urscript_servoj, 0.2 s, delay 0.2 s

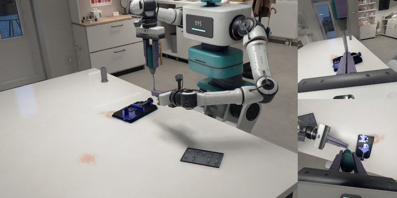R joints 107 2 -86 74 -75 99 58, 450 46 289, 0 0 -100, 26 -96 0, 35. L joints 32 44 -43 91 -50 61 -84, 451 56 154, -1 -98 -19, -100 1 0, 2. Torso joints 341. Base. Camera 1173 1240 703, -46 -80 -38, -85 52 -6
servoj([1.8645, 0.0395, -1.5038, 1.2896, -1.3097, 1.7241, 1.0153]) # right
rq_move(185) # right
servoj([0.5543, 0.7668, -0.7480, 1.5911, -0.8698, 1.0576, -1.4680]) # left
rq_move(250) # left
set_torso([0.341])
set_base([0.000, 0.000, 0.0000])

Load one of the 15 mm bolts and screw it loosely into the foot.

servoj([1.8704, 0.0400, -1.5016, 1.2922, -1.3077, 1.7285, 1.0196]) # right
rq_move(205) # right
servoj([0.5531, 0.7657, -0.7449, 1.5922, -0.8652, 1.0577, -1.4713]) # left
rq_move(220) # left
set_base([0.000, 0.000, -0.0003])
